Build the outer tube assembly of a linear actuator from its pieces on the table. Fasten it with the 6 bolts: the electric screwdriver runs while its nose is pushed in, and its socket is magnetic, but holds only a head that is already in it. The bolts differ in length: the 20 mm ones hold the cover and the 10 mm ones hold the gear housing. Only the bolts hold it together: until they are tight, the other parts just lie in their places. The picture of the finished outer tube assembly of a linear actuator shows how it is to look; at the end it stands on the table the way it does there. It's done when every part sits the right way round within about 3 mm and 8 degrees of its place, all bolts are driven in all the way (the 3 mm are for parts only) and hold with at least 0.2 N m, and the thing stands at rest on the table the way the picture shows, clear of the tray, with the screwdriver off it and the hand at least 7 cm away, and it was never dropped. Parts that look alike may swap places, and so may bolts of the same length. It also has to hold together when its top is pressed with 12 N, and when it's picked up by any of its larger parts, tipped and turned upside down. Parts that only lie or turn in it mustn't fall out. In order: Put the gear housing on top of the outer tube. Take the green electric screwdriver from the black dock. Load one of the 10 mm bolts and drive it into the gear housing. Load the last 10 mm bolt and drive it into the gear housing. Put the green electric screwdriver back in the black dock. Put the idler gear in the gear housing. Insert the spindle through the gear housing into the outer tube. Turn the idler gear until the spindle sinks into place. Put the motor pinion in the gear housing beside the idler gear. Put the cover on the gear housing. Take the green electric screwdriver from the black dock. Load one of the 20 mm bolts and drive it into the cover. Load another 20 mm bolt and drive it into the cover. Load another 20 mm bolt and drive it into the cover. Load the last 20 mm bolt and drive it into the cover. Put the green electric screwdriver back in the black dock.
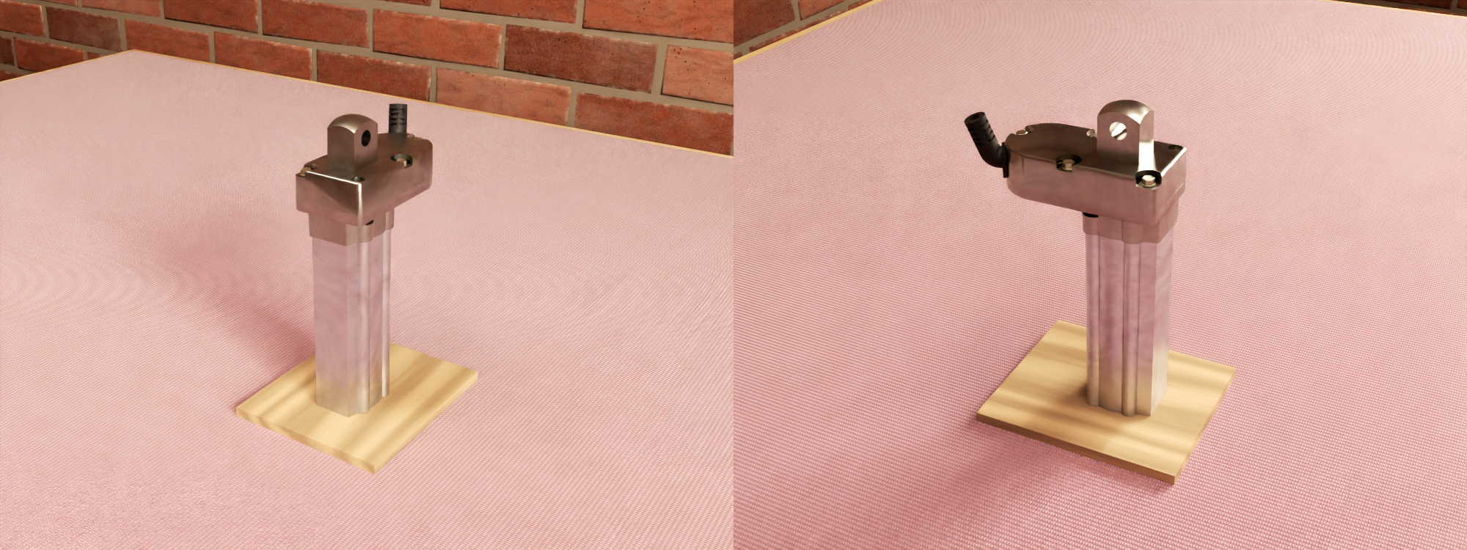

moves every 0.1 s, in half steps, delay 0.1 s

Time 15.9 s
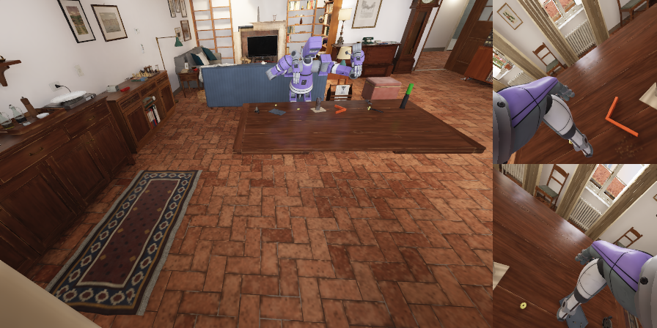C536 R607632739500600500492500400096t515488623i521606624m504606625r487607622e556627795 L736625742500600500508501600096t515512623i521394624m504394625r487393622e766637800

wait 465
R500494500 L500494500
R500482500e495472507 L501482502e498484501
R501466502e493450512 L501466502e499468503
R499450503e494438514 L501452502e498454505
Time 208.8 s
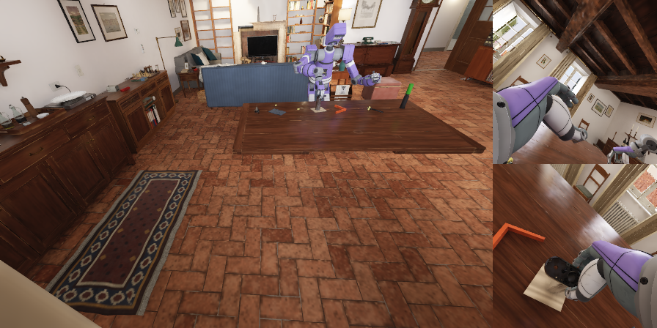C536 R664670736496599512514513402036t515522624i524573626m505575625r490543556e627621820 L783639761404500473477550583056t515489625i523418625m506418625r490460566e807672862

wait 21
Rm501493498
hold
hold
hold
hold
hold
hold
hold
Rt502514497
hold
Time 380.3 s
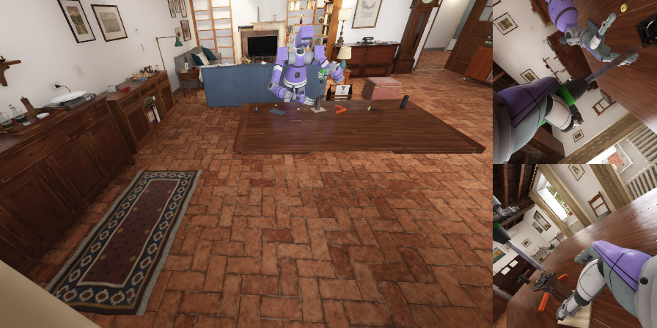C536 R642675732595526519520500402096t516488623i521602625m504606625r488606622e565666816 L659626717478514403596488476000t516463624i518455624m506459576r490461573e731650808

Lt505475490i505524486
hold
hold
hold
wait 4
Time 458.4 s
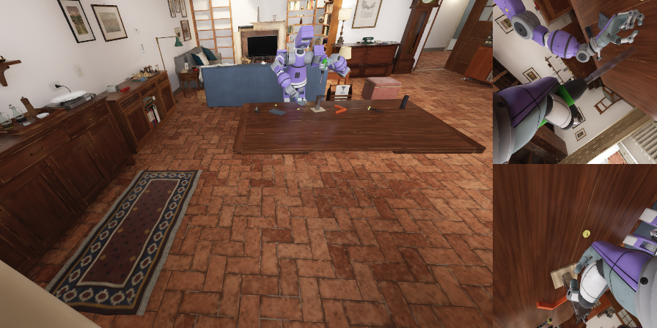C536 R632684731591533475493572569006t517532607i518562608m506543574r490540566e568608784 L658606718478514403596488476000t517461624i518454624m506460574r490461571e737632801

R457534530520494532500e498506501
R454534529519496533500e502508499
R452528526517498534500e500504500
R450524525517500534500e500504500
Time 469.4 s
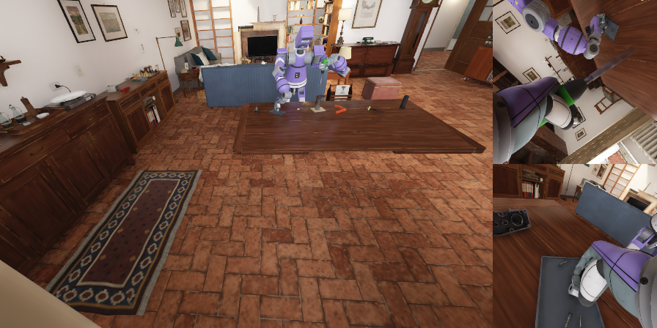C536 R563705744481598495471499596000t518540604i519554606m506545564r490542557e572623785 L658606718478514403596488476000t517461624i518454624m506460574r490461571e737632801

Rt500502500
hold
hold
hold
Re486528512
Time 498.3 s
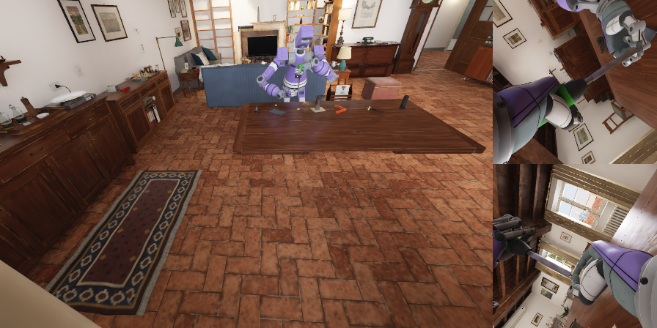C536 R615654740593473474471492405000t518541606i519553607m506545563r490543557e533653830 L607615726466515407592486464000t518461624i517454624m506460574r490461571e704639784

hold
R501502502i500497499
hold
R500500500
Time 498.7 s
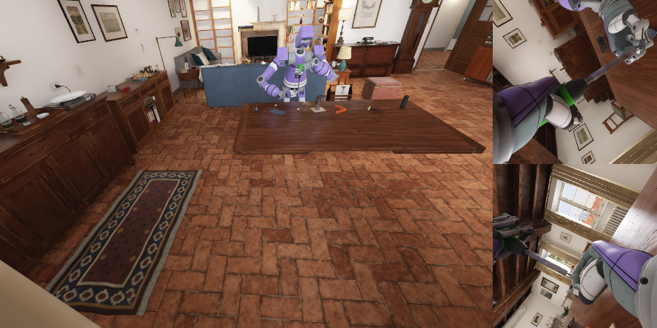C536 R615656740592473474470492405000t518542606i519552607m506545563r490543557e534653830 L607615726466515407592486464000t518461624i517454624m506460574r490461571e704639784

hold
hold
hold
hold
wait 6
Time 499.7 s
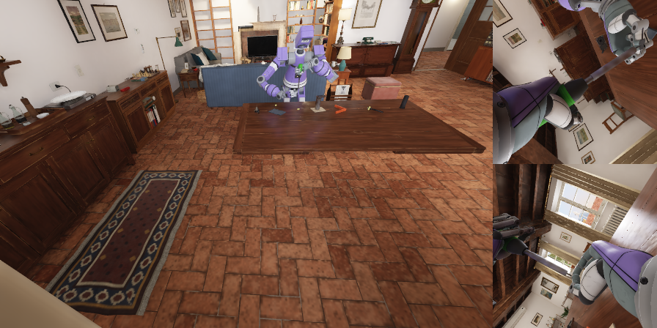C536 R615656740593473474470492405000t518542606i519552607m506545563r490543557e534653830 L607615726466515407592486464000t518461624i517454624m506460574r490461571e704639784

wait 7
Lt503473487
hold
hold
hold
Lt504472487
hold
hold
hold
hold
hold
hold
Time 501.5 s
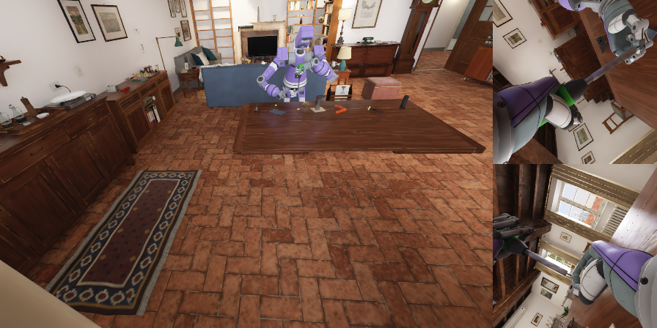C536 R615656740593473474470492405000t518542606i519552607m506545563r490543557e534653830 L607615726466515407592486464000t517461624i517454624m506460574r490461571e704639784

hold
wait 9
Lt505472487
hold
hold
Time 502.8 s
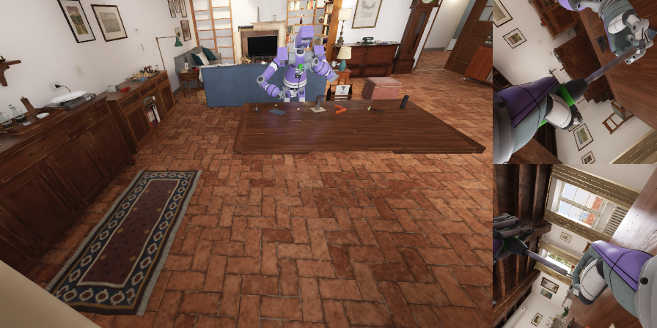C536 R615656740592473474470492405000t518542606i519552607m506545563r490543557e534653830 L607615726466515407592486464000t517461624i517454624m506460574r490461571e704639784

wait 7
Li506526485
hold
hold
Lt504473488
hold
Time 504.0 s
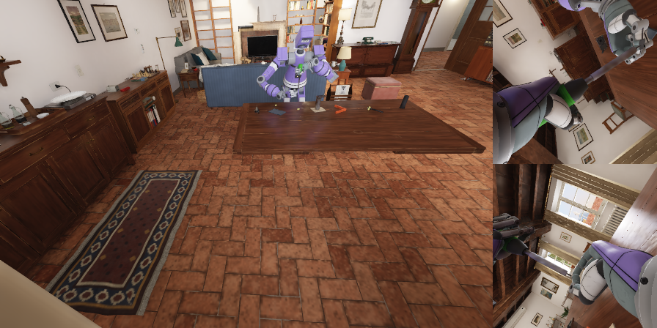C536 R615656740592473474470492405000t518542606i519552607m506545563r490543557e534653830 L607615726466515407592486464000t517461624i517454624m506460574r490461571e704639784

hold
hold
hold
hold
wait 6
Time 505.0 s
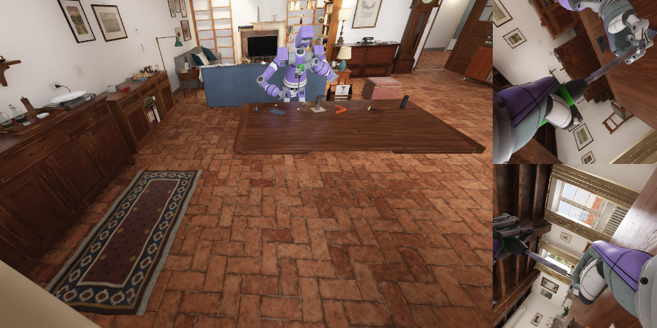C536 R615656740592473474470492405000t518542606i519552607m506545563r490543557e534653830 L607615726466515407592486464000t517461624i517454624m506460574r490461571e704639784

hold
hold
hold
hold
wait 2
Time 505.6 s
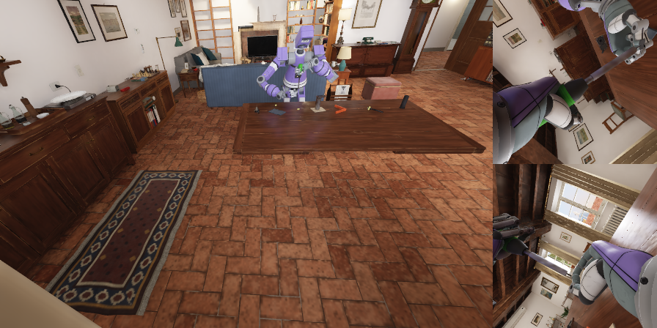C536 R615656740593473474470492405000t518542606i519552607m506545563r490543557e534653830 L607615726466515407592486464000t517461624i517454624m506460574r490461571e704639784

hold
hold
hold
hold
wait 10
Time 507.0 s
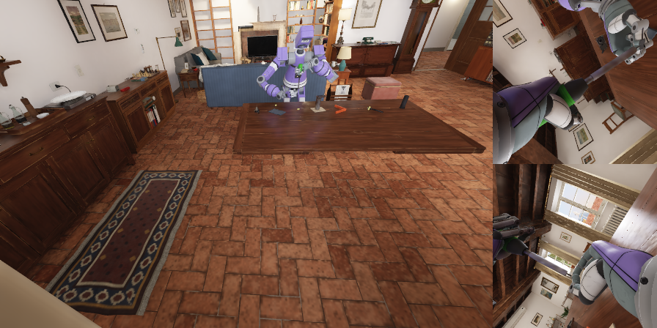C536 R615656740593473474470492405000t518542606i519552607m506545563r490543557e534653830 L607615726466515407592486464000t517461624i517454624m506460574r490461571e704639784

hold
hold
hold
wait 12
R488502504 L507492501
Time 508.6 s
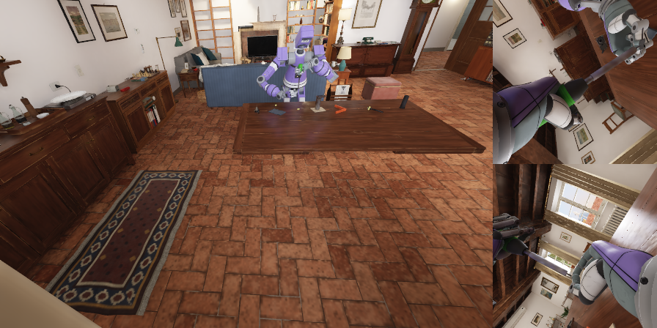C536 R615656740593473474470492405000t518542606i519552607m506545563r490543557e534653830 L607615726466515407592486464000t517461624i518454624m506460574r490461571e704639784

R477508507501498502500 L518484500
R491516504503492510500t500498500i500502500m500500502r500499501 L542488499
R517524494504486518500t497487502i498514501m500499505r500499505 L569502499
R539526485505480524500t498479502i497520501m500500506r500498508 L590514498500500500500
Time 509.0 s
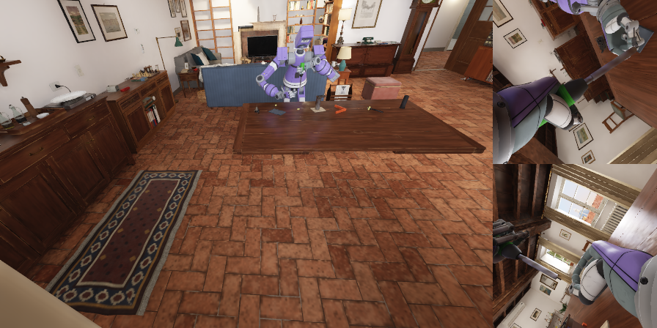C536 R613658741595477477475491404000t518541606i519553607m506545564r490542557e531651830 L613613726466515407592486464000t517461624i518454624m506460574r490461571e708638784

R552526483504478527500t497480502i497521501m500499504r500498508 L598518499
R556526481505478529500t500487501m500500506r500499505 L598520499
R557526481507478528500t500493499 L598518500t503472487
R557526481508478530500t501497499m500500504 L598520499501500502500
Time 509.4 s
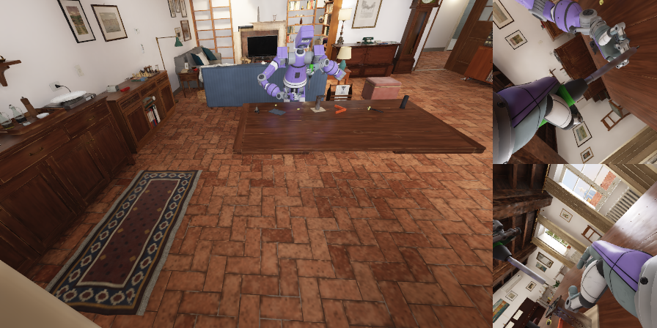C536 R624665738600497492492492401026t515519608i516576608m506544571r490540566e534646820 L634617726466515407592486464000t517461624i518454624m506460574r490461571e726637794

R558524482508478530500 L596522500
R557524481505478529500 L593524499500500500500t504472487
R554522482506480526500 L584524499
R542518486505484520500 L557530498
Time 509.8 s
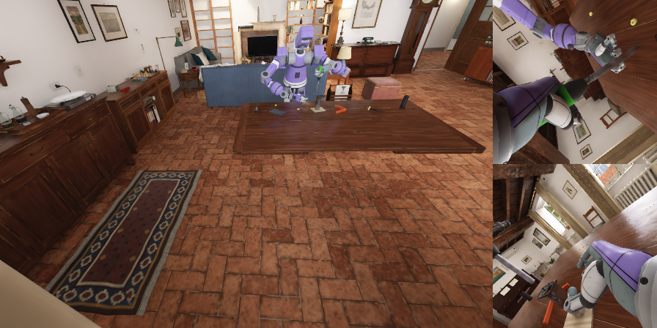C536 R637672734598517509509496400028t516517607i516577608m506544574r490540566e541637806 L654622727465514407592486464000t517461624i518454624m506460574r490461571e742634807

R529512490503488516500 L526532498
R515506495 L506524499
R505502497500498504500
hold
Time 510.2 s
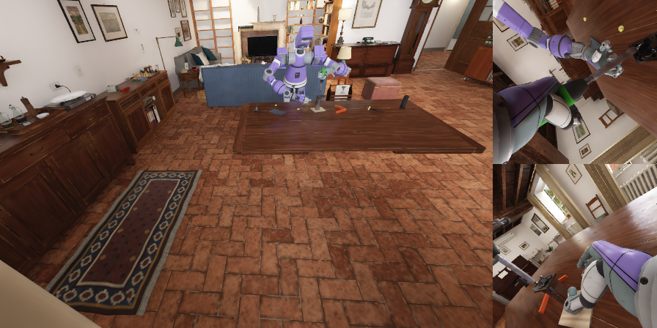C536 R642674733595525516517500401028t516517607i516577608m506544574r490540566e547630797 L660628726465514407592486464000t517461624i518454624m506460574r490461571e746634814

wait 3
Lt505472487
hold
Ri500501500
Rt501497505i500505507m499500507r500499502
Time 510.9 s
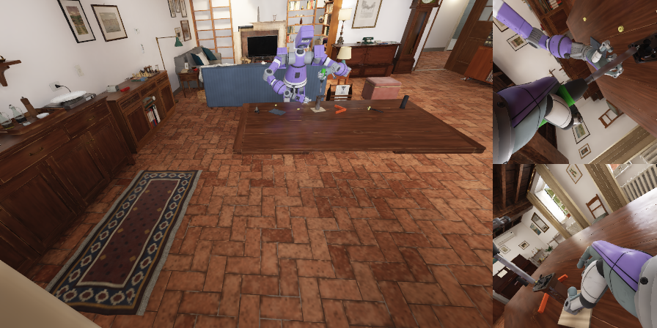C536 R642674733595526516517500401028t516517607i516577608m506544574r490540566e548630797 L660628726465514407592486464000t517461624i518454624m506460574r490461571e746634814

Rt502489514i501515515m499506526r500499518
Rt500479516i502523515m498530545r498515543
Rt497476510i504522508m500555542r497547553
Rt499482503i502507503m501556525r497560536
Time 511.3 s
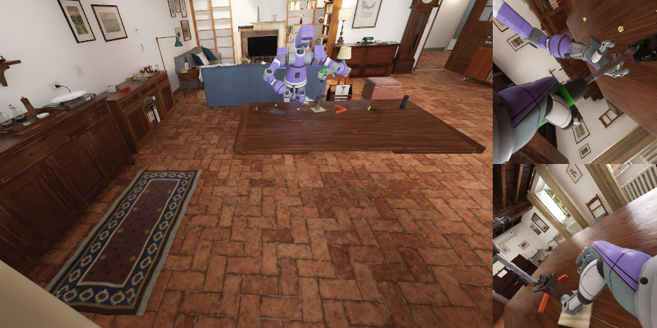C536 R642674733595526516517500401062t517502623i519602623m506555611r489544598e547630797 L660628726465514407592486464000t517461624i518454624m506460574r490461571e746634814

Rt499491500i502501501m499531506r500547513
Ri502501500m499515500r501522499
Rt499499500r500513498
Rr500508499
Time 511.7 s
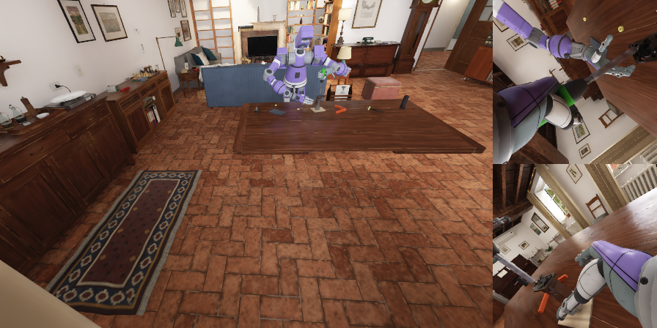C536 R642674733595526516517500401096t515489623i521604625m505603626r488600622e548630797 L660628726465514407592486464000t517461624i518454624m506460574r490461571e746634814

hold
hold
hold
hold
hold
Lt504472487
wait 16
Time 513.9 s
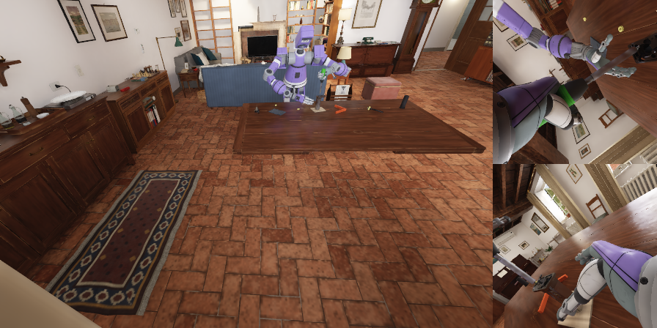C536 R642674733595526516517500401096t515488623i521606624m504606626r488607622e547630797 L660628726465514407592486464000t517462624i518454624m506460574r490461571e746634814

hold
hold
hold
hold
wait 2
